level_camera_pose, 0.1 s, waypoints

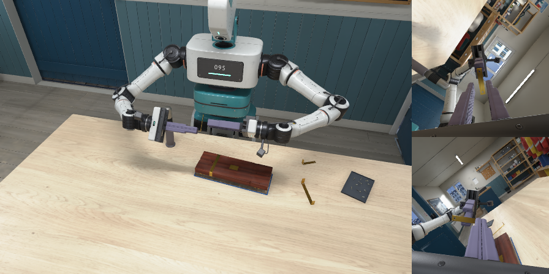R -40 679 895, 97 0 -24, -17 71 -69, 0. L 24 657 906, -97 1 23, -17 -71 -68, 25. Base. Camera 938, 0 62 78, 100 0 0
R490670474597500476483571431000 L506664477403501523483429432025 B500500500

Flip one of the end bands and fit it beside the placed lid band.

R490670474597500476483571432000 L503664477403501523483429432025
